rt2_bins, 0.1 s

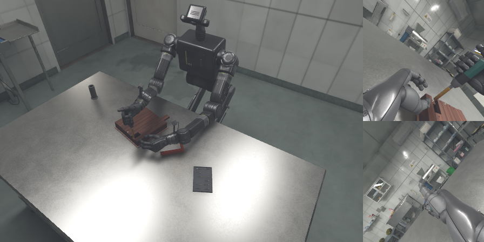R 772 33 226, 63 77 1, 77 -63 2, 0, tips 66 95 79, 22 46 73, 5 45 73, -11 44 73, -29 45 73. L 728 59 73, 9 -97 -21, -100 -9 0, 26, tips 15 -26 124, 23 -67 125, 6 -67 125, -10 -40 65, -22 -39 59. Base. Camera 1378 736 1059, -61 -40 -68, -56 83 1

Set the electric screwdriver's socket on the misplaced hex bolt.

0 129 127 128 128 128 122 255 128 128 128 128 128 128 128 128 128 128 128 128 128 128 128 128 128 128 128 128 128 187 128 128 128 128 128 128 128 128 128 128 128 128 128 128 128 128 128 128
